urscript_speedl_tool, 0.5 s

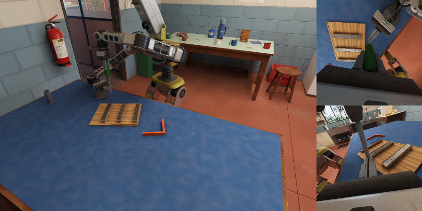R -364 638 1174, 80 19 -57, -58 0 -81, 2. L -356 454 1168, 0 100 -1, 19 0 98, 28. Base. Camera 734, 0 55 84, 100 1 0

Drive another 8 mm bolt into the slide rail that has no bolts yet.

speedl(in_tool([-0.001, 0.000, 0.000, 0.00, 0.00, 0.00]), a=5) # right
rq_move(216) # right
speedl(in_tool([0.000, 0.000, 0.000, 0.00, 0.00, 0.00]), a=5) # left
rq_move(255) # left
set_base([0.000, 0.000, 0.000])
